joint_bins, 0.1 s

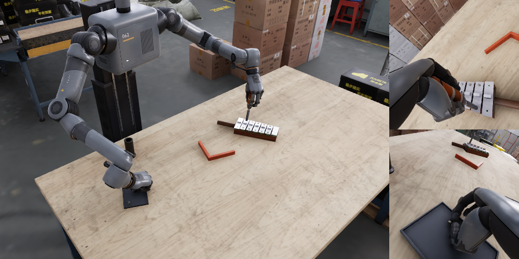R joints 13 48 -19 78 92 -80 -70, 453 -335 2, -25 9 -96, 27 96 2, 0, tips 17 40 107, 24 53 109, 6 45 63, -14 42 57. L joints 9 55 -13 109 63 -65 -4, 545 311 152, -8 -3 -100, -86 50 6, 22, tips 17 -25 124, 25 -63 125, 6 -64 125, -14 -43 56. Torso joints 704. Base. Camera 1245 -892 991, -53 60 -59, 75 66 -1

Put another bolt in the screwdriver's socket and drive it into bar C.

128 128 128 129 128 128 129 0 128 128 128 128 128 128 128 128 128 128 128 128 141 125 124 111 139 118 124 18 128 128 128 128 128 128 128 128 128 128 128 128 128 128 128 128
